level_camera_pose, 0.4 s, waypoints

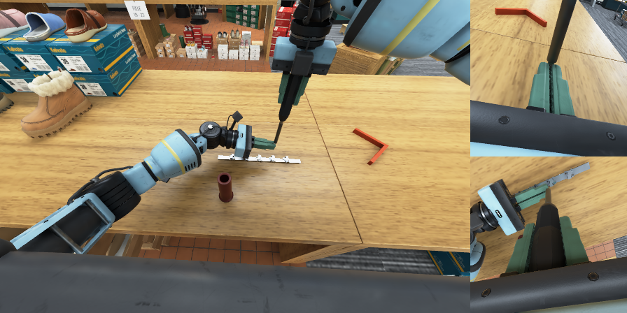R 135 233 361, -1 100 -2, 98 0 -22, 27. L 123 412 361, 99 15 -7, -7 -1 -100, 2. Base. Camera 1259, 0 80 60, 100 0 0
R534558340499600498598500478027 L531603340599515493493499400002 B500500500

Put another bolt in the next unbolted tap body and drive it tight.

R534560340499600498598500478000 L531603340599513493493499400000
